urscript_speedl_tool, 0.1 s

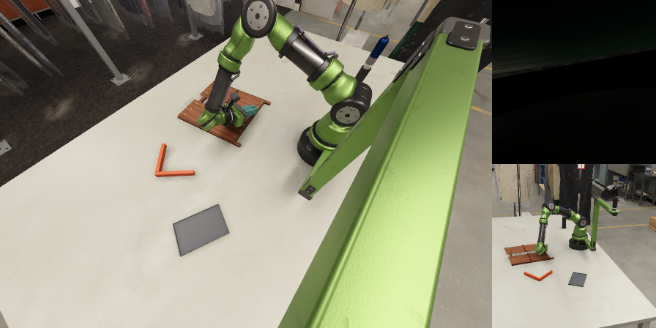R 30 497 526, 74 34 58, -61 0 79, 6. Camera 528, 0 88 48, 100 0 0

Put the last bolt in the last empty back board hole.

speedl(in_tool([0.000, 0.000, 0.000, 0.00, 0.00, 0.00]), a=5)
rq_move(201)
